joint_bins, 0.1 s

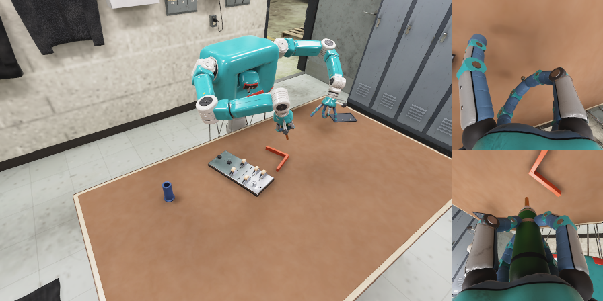R joints 71 48 -49 86 -72 88 46, 490 -141 232, -16 49 -86, -99 -12 11, 28, tips 0 -21 121, 22 0 122, 0 20 123, -19 0 122. L joints 54 78 -69 108 -85 54 -7, 431 318 56, 9 -35 -93, 71 -63 30, 0, tips 0 5 111, 75 0 122, 0 -5 111, -76 0 122. Torso joints 410. Base. Camera 1071 -954 895, -60 48 -65, 63 78 0

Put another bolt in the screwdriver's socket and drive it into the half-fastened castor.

127 126 129 128 132 123 140 26 128 129 127 128 128 128 128 128 128 128 128 128 127 125 130 133 126 125 97 0 128 128 128 128 128 128 128 128 128 128 128 128 128 128 128 128
